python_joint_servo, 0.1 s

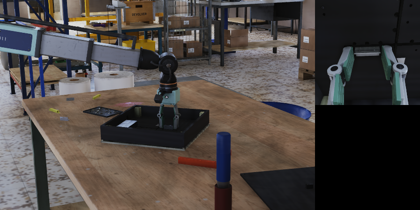R joints 19 79 156 148 1 -78 -66, 759 -243 37, 1 2 -100, -73 69 1, 42. Torso joints 685. Base. Camera 32 -1948 583, 36 90 -25, 93 -38 -2
arm.servo_j([0.334, 1.372, 0.156, 0.148, 0.014, -1.370, -1.153])
arm.gripper.move(0.042)
torso.move(0.685)
base.move(0.000, 0.000, 0.000)

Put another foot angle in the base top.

arm.servo_j([0.334, 1.375, 0.155, 0.147, 0.014, -1.372, -1.153])
